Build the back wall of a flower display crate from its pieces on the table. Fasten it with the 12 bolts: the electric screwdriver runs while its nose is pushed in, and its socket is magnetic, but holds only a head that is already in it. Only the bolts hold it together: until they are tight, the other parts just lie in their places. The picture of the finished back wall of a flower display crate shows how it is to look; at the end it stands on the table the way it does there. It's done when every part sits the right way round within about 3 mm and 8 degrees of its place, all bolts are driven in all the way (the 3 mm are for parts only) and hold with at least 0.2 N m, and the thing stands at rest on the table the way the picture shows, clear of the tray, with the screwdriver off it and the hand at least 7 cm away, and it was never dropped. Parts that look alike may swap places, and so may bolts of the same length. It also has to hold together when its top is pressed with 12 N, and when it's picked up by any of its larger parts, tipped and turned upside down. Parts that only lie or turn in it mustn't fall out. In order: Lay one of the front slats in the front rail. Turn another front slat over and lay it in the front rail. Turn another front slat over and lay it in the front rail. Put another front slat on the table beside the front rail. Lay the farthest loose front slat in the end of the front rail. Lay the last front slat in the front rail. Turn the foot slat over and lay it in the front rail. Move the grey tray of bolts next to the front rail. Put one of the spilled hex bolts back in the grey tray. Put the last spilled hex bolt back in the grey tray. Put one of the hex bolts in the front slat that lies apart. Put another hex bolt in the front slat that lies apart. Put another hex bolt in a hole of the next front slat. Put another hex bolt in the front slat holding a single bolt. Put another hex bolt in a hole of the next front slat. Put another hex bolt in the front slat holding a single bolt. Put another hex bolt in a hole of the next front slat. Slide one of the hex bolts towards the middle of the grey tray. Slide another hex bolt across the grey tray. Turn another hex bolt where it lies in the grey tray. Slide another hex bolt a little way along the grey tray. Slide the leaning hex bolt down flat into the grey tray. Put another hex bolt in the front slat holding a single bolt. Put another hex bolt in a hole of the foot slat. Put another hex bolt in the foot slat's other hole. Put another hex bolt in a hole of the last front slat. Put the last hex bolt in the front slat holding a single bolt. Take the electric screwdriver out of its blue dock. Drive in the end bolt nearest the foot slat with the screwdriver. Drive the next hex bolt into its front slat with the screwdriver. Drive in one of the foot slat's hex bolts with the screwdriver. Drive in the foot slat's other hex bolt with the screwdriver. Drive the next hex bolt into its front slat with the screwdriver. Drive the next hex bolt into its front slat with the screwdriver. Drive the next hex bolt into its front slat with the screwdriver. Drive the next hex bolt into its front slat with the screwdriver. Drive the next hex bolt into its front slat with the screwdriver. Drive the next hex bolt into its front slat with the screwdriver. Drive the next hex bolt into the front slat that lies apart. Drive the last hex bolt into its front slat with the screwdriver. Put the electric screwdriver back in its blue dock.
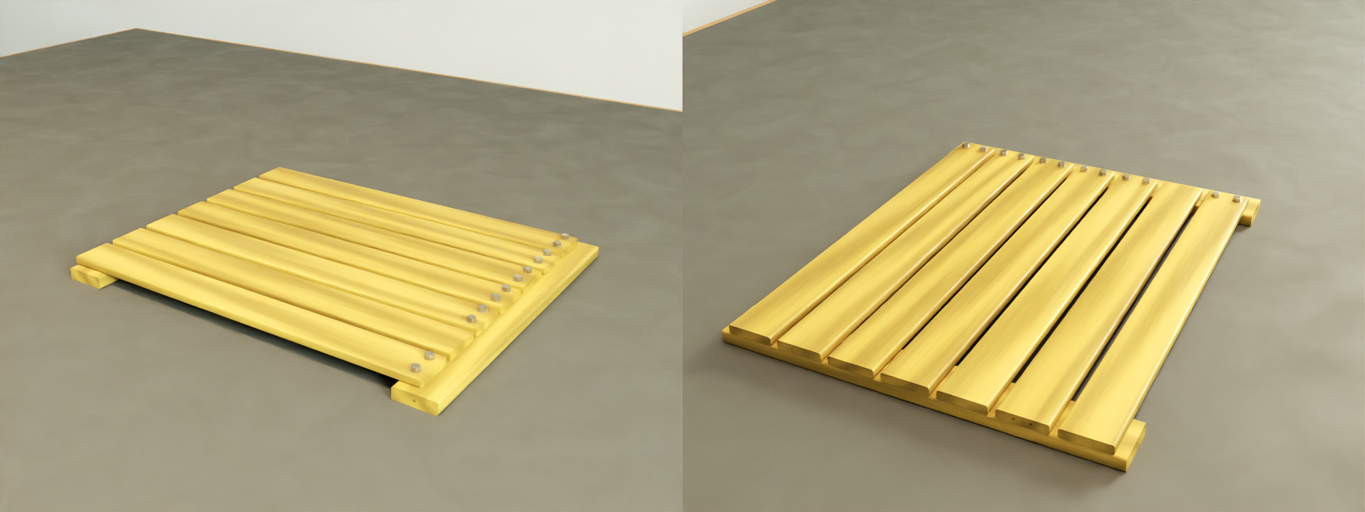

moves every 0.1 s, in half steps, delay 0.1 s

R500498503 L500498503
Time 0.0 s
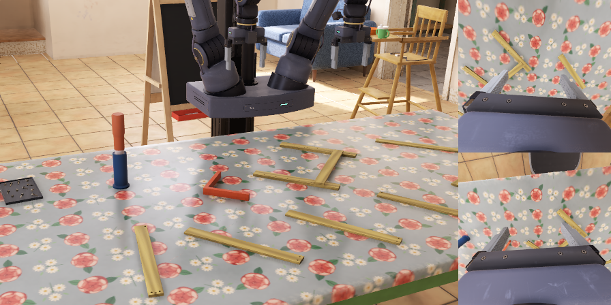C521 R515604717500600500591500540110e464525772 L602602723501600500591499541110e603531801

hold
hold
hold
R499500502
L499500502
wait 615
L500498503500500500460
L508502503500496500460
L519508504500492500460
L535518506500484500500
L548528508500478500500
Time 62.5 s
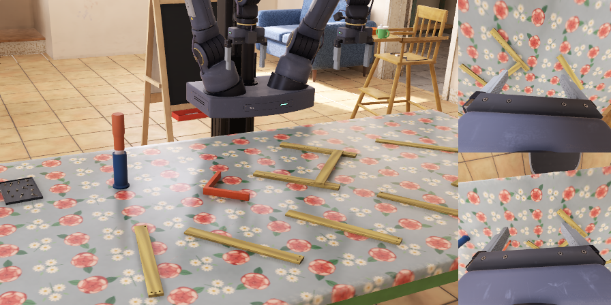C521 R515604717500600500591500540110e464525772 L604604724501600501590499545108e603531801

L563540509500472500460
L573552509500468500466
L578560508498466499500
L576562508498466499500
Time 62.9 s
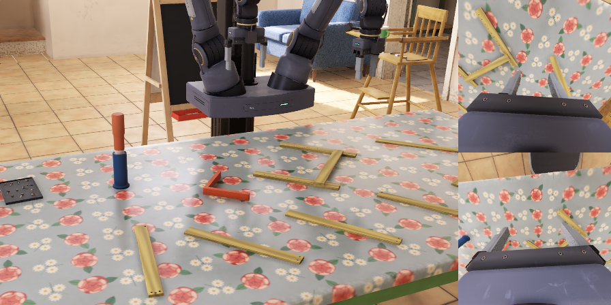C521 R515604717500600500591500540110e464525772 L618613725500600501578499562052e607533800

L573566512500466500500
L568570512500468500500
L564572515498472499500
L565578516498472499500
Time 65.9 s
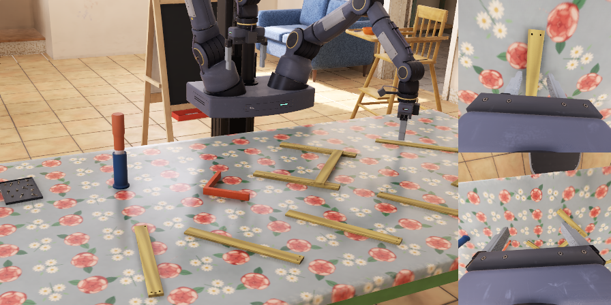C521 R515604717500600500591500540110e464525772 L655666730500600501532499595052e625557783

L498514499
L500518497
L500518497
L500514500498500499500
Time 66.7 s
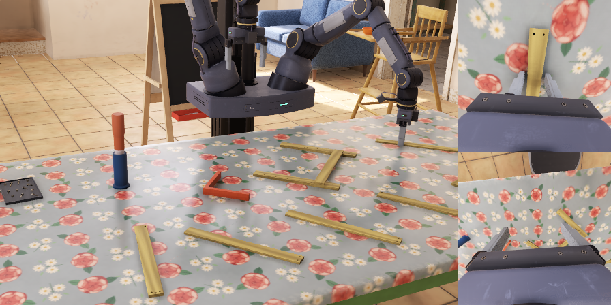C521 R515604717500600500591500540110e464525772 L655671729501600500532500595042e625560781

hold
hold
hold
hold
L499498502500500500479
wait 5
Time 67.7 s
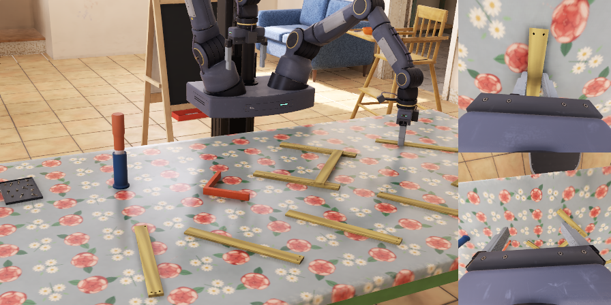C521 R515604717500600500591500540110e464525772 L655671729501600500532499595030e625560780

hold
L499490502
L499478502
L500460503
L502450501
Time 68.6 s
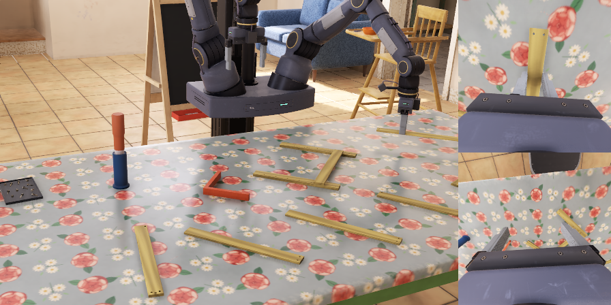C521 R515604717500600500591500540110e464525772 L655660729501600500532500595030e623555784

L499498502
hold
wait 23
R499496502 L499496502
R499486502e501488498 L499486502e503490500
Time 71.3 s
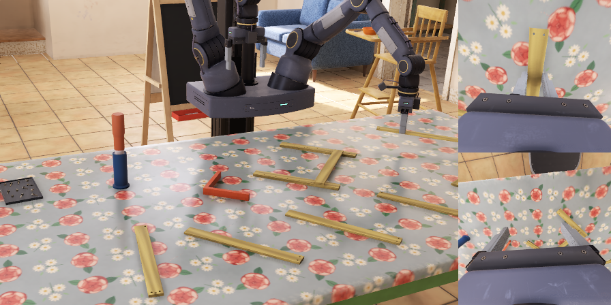C521 R515604717500600500591500540110e464525772 L655660729501600500532499595030e623554784

R499470502e501470498 L499470502e503474500
R499460502e501460498 L500460503e503462500
R499464502e502462497 L499464502e501466498
R499480502 L499478502
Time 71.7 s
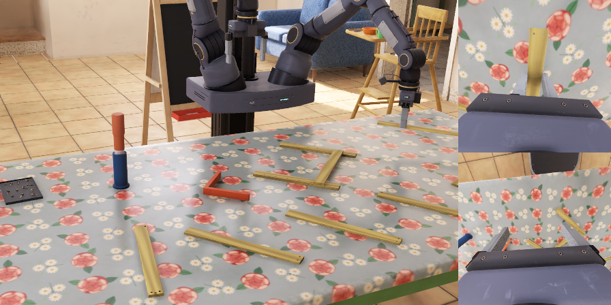C521 R515598717500600500591500540110e464520773 L655654729501600500532500595030e624549784

hold
hold
hold
hold
hold
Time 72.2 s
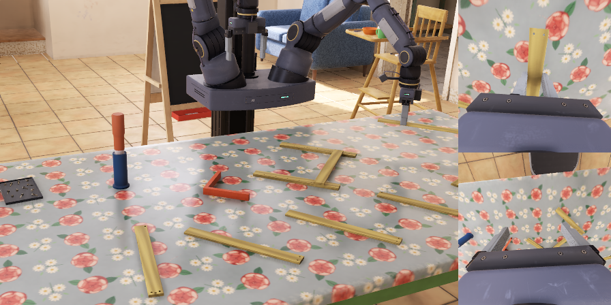C521 R515597717500600500591500540110e464517773 L655652729501600500532499595030e624547784

hold
B504501495
B514503482
B527505465
B539507451
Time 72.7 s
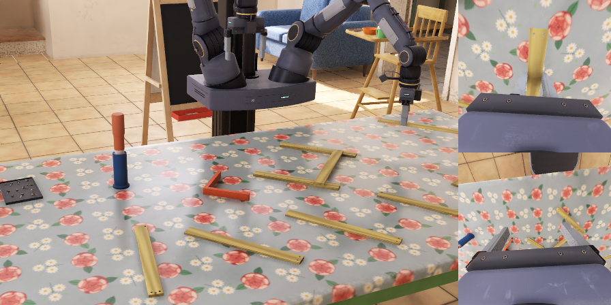C521 R514596716500600500592500539110e465517772 L654652725501600500534500594030e624547781

B548508440
R499498502 B555509431
B556508428
L499496502 B556508429
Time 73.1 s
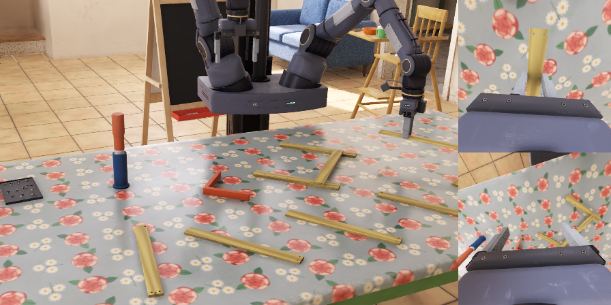C521 R506597702500600500597500522110e467517766 L645652688500600500550500587030e625547748

B552508434
B545508442
B535506455
B523504470
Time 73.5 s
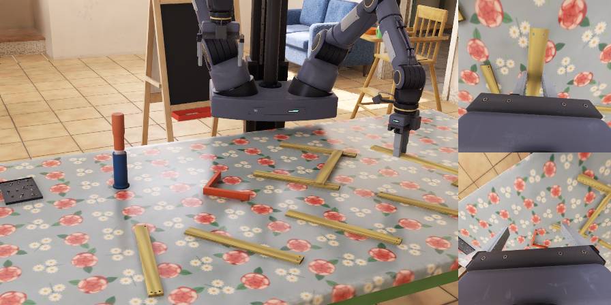C521 R494597689500600500600500503110e467517760 L628652649501600500565499576030e619547712

B510502487
hold
hold
hold
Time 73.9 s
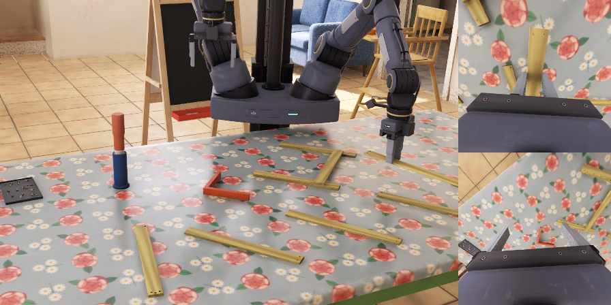C521 R490596686500600500600500498110e467517759 L621652639501600500569499572030e616546702

hold
hold
hold
hold
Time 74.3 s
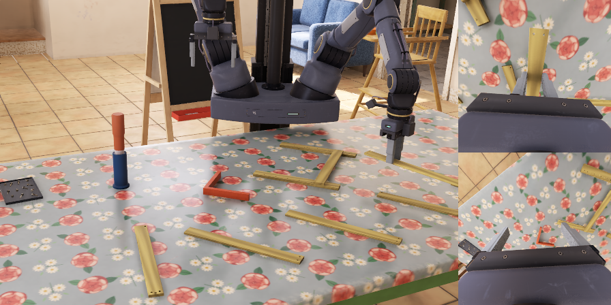C521 R490596686500600500600500498110e467517758 L621652639501600500569499572030e616547702

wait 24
L495498506500504500500
L491496513500510500500
L483492527500520500500
L475492541498532499500
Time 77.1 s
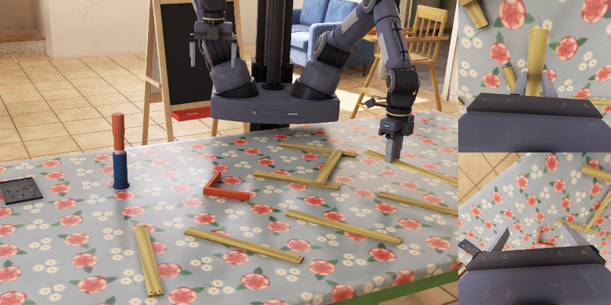C521 R490596686500600500600500498110e467517758 L620652640501600500572499570030e616546703

L464490556498544499500
L457490565500554500500
L448494574500562500500
L446502577500566500500
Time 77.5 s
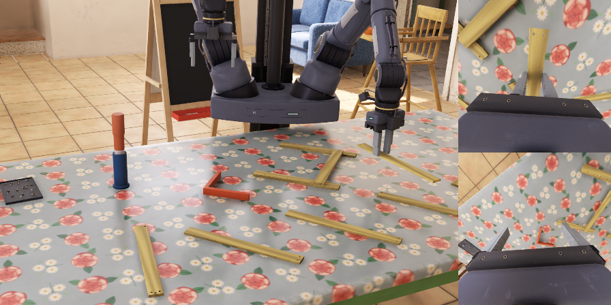C521 R490596686500600500600500498110e467517758 L614650650501600499589500546030e617539709

L446514577500566500500
L451522573500564500500
L455530568500560500500
L461534563499554502500
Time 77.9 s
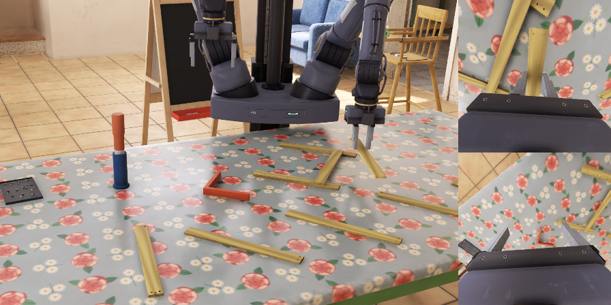C521 R490596686500600500600500498110e467517758 L602653666500600499600500499030e616534714

L468536554499542502500
L478536541500530500500
L485534527500518500500
L492526514500508500500
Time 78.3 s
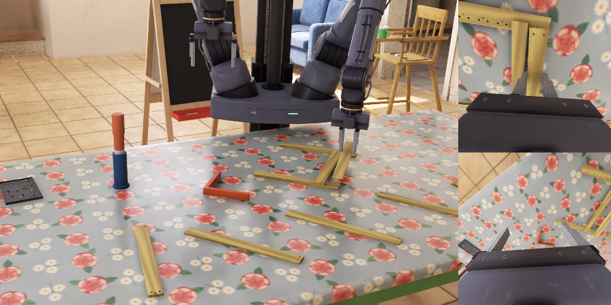C521 R490596686500600500600500498110e467517758 L596661677499600498594500467030e615534713

L498518506
L500510503
L500504500
hold
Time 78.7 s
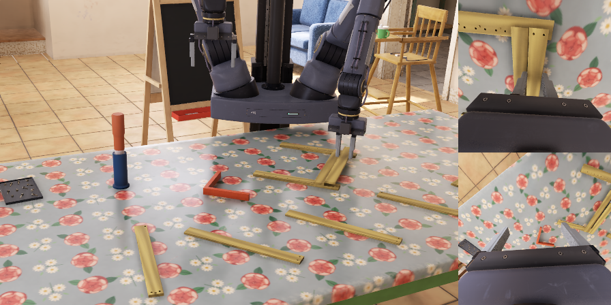C521 R490596686500600500600500498110e467517758 L595665679499600498593500463030e613537710

hold
L502498501
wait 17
L502500501
L503502500
L503504500499500502500
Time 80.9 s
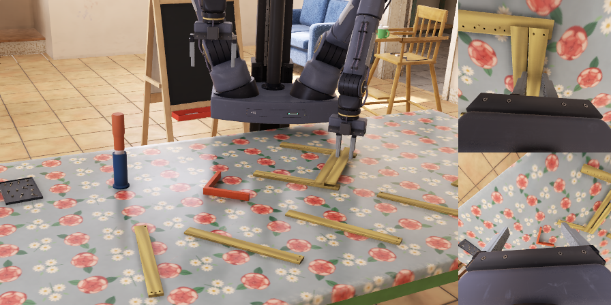C521 R490596686500600500600500498110e467517758 L595666678499600498593500464030e613537710

L502506501
hold
L502504501
hold
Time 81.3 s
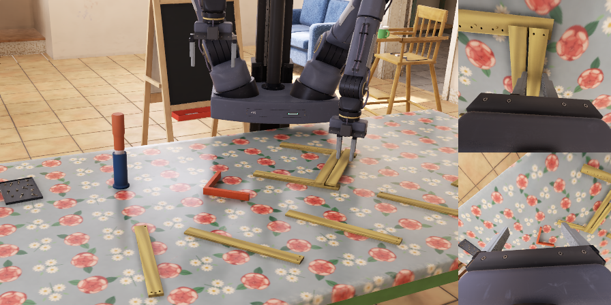C521 R490596686500600500600500498110e467517758 L595667678499600498593500464030e614538709

L502500501
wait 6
L502500501
hold
hold
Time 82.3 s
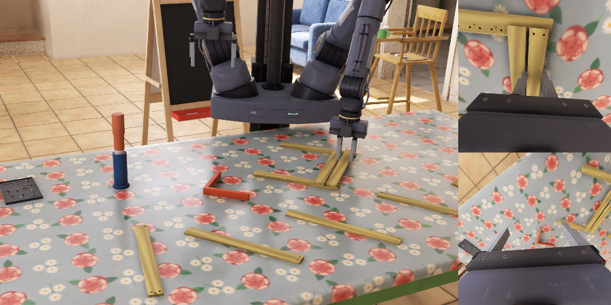C521 R490596686500600500600500498110e467517758 L595667678499600498593500464030e614538709

L499500502
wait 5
L500498503500500500514
L500498503500500500507
hold
hold
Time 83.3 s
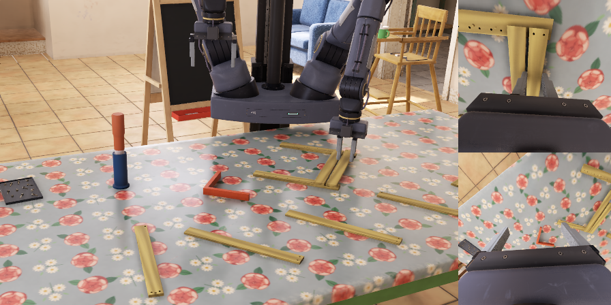C521 R490596686500600500600500498110e467517758 L595668678499600498593500463030e614538709

hold
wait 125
L500492503
L503482500500504500515
L507472488500512500500
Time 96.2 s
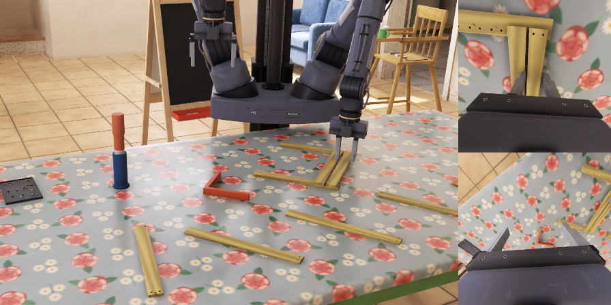C521 R490596686500600500600500498110e467517758 L595667678499600498593500464037e614538709

L512464474500522500500
L518456456500536500500
L524454443500548500500
L526462430500560500500
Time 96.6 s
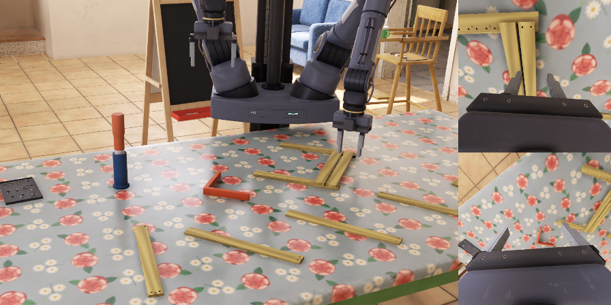C521 R490596686500600500600500498110e467517758 L598660673498600498586500449052e619536713

L528470418501568498500
L528478414501570498500
L530482415498570499500
L534488413498572499500
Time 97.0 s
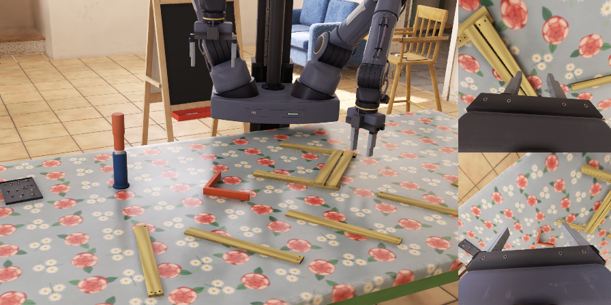C521 R490596686500600500600500498110e467517758 L603653657498600500555501416052e626542710

L535496414498572499500
L534506416498570499500
L535516414498572499500
L533524418498570499500
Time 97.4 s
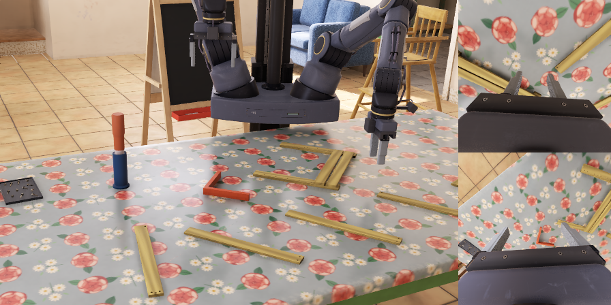C521 R490596686500600500600500498110e467517758 L611653638499600501506501400052e630554703

L530528425498564499500
L525532436497554498500
L517536446497544498500
L510532465498528499500
